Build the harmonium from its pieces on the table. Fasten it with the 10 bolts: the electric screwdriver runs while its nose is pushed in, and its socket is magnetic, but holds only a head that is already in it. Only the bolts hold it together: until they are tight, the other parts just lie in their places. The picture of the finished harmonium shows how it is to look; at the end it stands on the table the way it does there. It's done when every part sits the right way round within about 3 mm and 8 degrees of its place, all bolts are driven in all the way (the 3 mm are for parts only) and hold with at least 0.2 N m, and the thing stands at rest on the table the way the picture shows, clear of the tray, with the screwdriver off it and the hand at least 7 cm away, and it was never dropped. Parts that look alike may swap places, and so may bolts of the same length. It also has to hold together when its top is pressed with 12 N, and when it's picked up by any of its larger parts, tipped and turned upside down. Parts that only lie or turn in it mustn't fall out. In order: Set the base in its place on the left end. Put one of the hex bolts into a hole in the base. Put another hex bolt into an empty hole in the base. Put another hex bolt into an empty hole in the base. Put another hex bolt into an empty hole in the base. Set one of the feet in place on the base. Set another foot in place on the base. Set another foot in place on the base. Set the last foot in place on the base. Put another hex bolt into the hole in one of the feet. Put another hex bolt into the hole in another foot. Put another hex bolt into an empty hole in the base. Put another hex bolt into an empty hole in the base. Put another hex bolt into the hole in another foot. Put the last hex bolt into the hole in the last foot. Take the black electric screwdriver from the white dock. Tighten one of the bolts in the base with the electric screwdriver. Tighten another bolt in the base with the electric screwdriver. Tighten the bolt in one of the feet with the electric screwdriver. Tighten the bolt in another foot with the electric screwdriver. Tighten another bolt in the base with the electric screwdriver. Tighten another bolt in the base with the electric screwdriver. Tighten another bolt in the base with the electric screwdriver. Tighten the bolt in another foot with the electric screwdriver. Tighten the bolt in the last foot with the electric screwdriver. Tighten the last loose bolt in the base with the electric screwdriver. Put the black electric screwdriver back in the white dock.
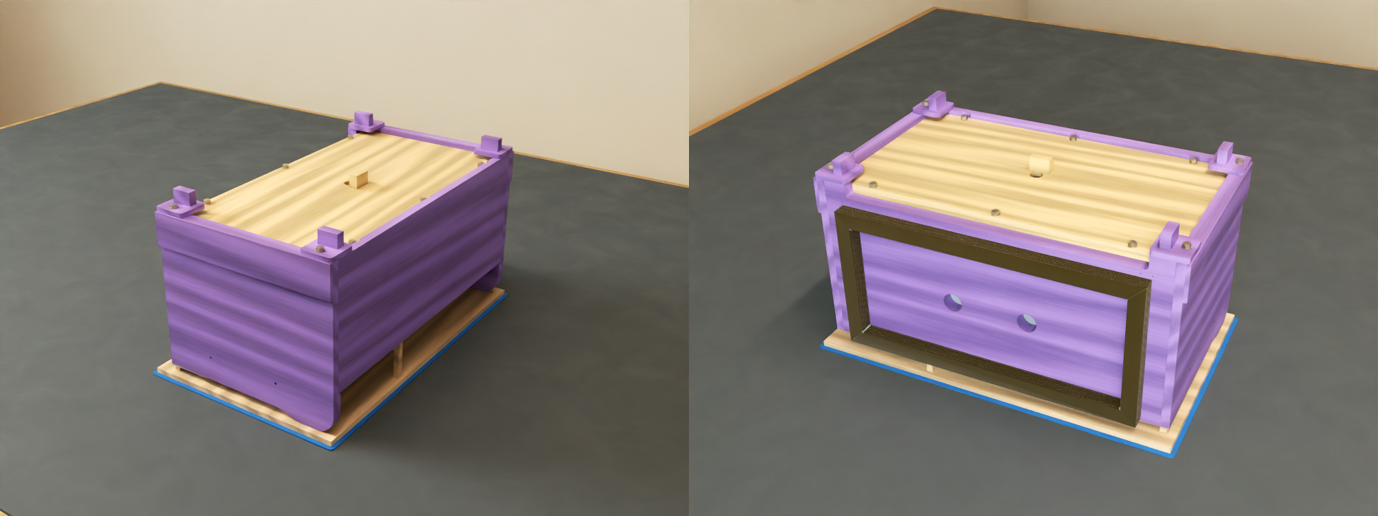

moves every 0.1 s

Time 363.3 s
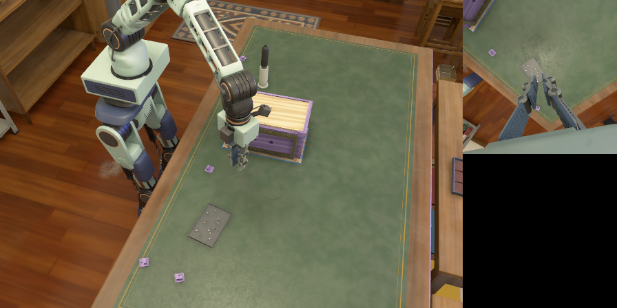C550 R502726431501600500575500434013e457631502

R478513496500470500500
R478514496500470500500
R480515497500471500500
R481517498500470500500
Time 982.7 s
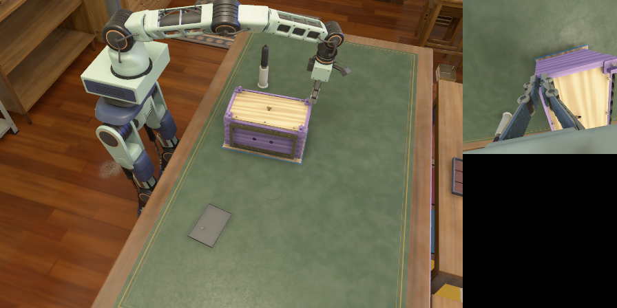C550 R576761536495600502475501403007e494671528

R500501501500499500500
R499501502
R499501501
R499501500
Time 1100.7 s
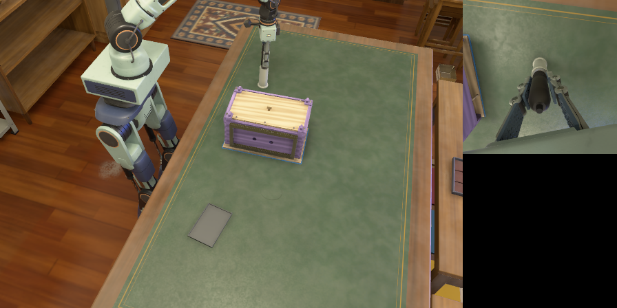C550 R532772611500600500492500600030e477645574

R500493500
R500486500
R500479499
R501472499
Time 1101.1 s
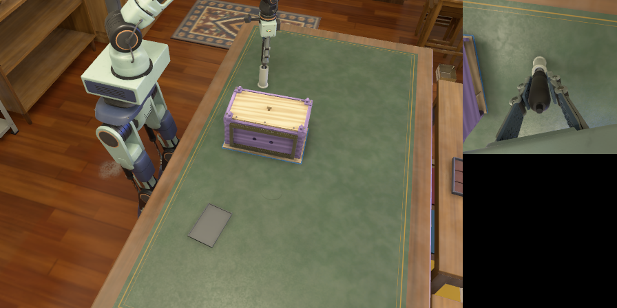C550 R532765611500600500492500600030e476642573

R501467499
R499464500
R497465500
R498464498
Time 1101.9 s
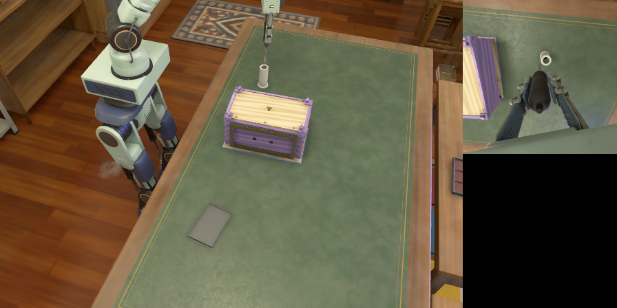C550 R533736603499600500495500600030e465628565

R503481462500504500500
R505484457500504500500
R506487454500505500500
R506490453500505500500
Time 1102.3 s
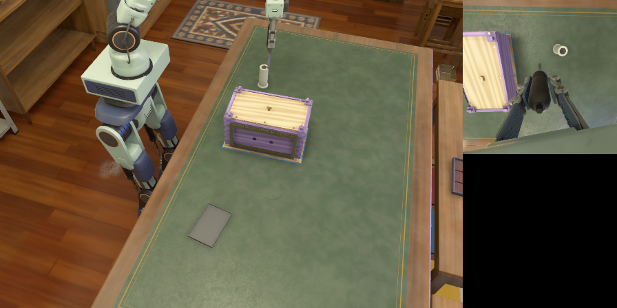C550 R535730584500600501502499600030e461622557

R505493454500504500500
R505495454499504500500
R505497452499504500500
R505498453500504500500
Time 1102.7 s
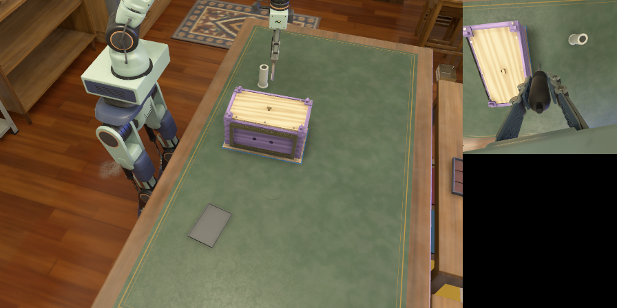C550 R537728563500600501509499600030e460620549

R504499457500504500500
R503502466499504500500
R502504474499503500500
R502505485
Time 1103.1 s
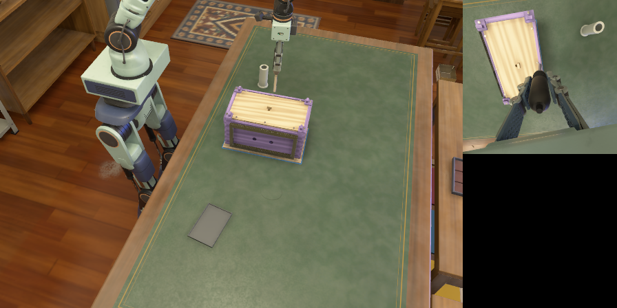C550 R538729550500600501513499599030e461621543

R501504493
R500502499
hold
hold
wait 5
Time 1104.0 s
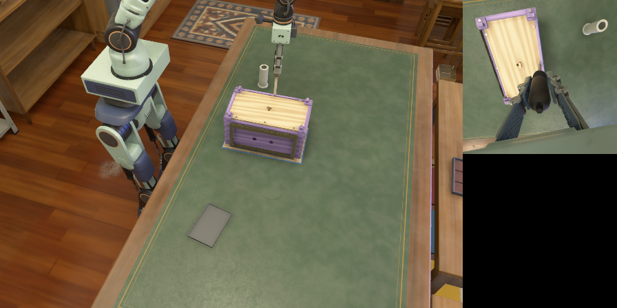C550 R539730548500600500513500599030e461621543

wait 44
R499501500
R497502501
R496503501
R497503501
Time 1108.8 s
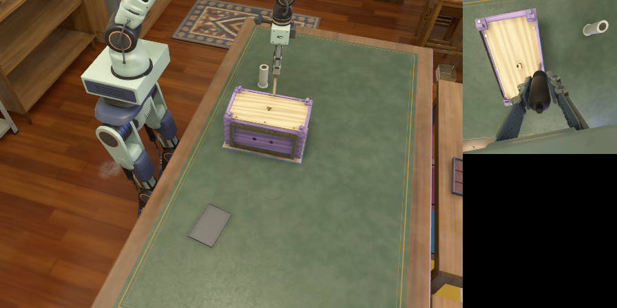C550 R538732548500600500513500599030e461621543

R498502501
R499502501
R500502500
hold
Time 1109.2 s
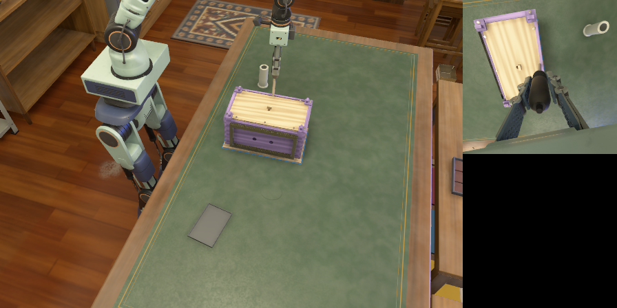C550 R537733549500600500513500599030e461621543

R499501500
R499501500
R499502500
hold
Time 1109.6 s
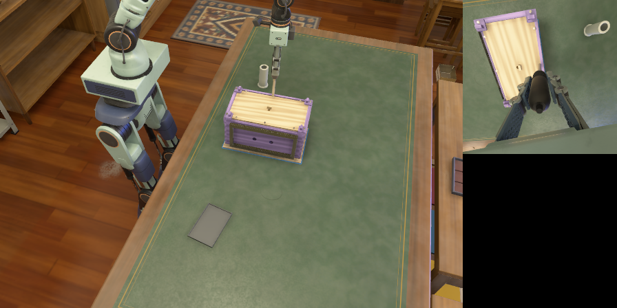C550 R537733549500600500513500599030e461621543

hold
R500503500
R500504500
R500505500
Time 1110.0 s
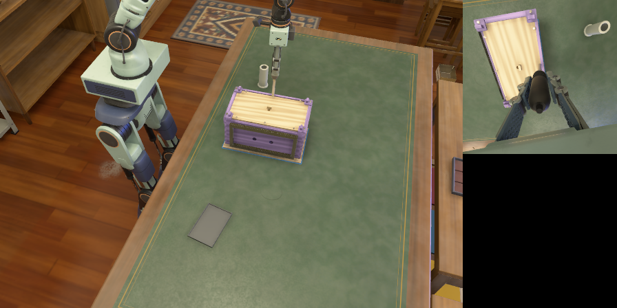C550 R537733548500600500513500599030e461621543

R500506500
R500507501
R500507501
R501506500
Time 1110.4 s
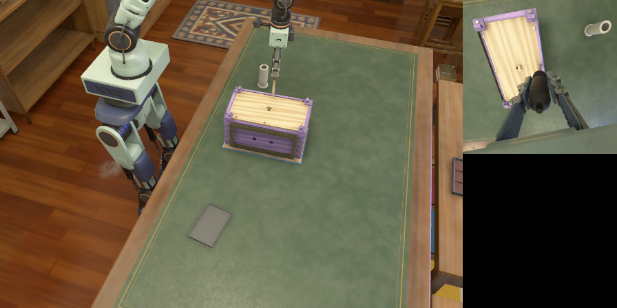C550 R537735549500600500513500599030e462621543

R501506500
hold
hold
hold
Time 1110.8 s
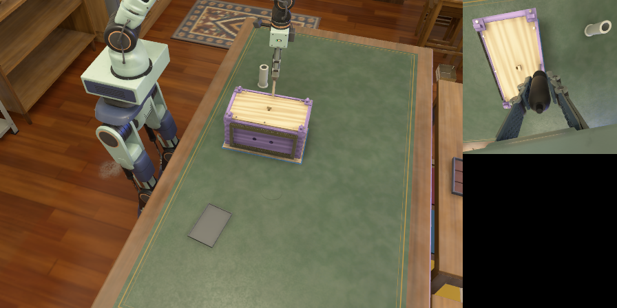C550 R537735548500600500513500599030e462622543

hold
R500504500
R499504500
R499505500500500500500
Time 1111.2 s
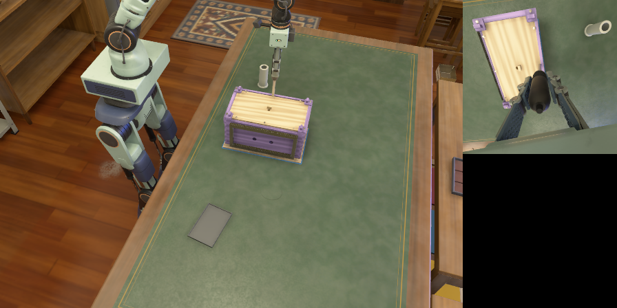C550 R537735548500600500513500599030e462622543

hold
hold
hold
R500505500
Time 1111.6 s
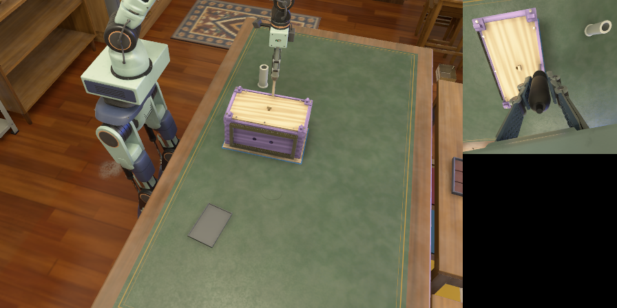C550 R537735548500600500513500599030e462622543

hold
hold
R500505501
hold
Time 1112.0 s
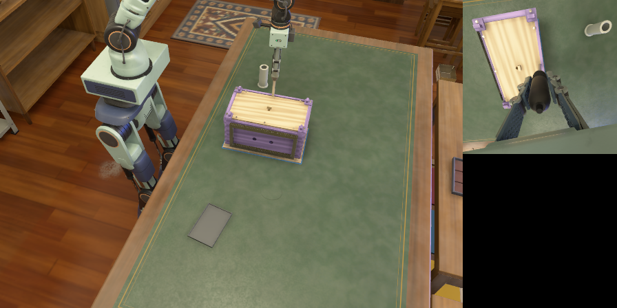C550 R537735549500600500513500599030e462622543

hold
R499505500
R499506499
hold
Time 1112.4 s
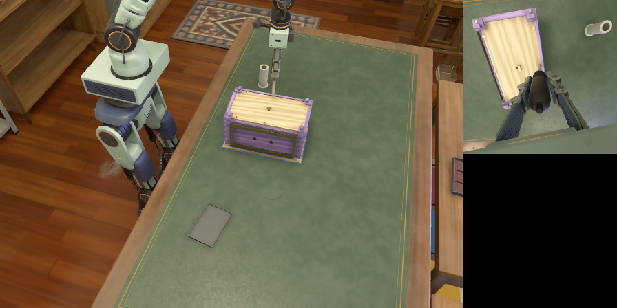C550 R537735549500600500513500599030e462622543

R500506500
hold
R500505501
hold
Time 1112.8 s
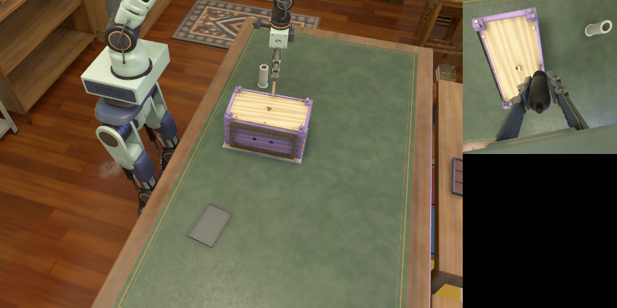C550 R537735549500600500513500599030e462622543

hold
hold
hold
R499506500
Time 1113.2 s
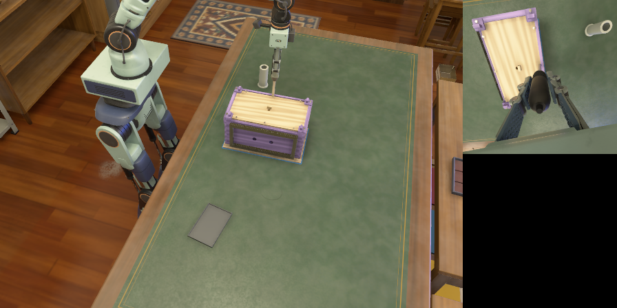C550 R537735549500600500513500599030e462622543

hold
hold
hold
hold
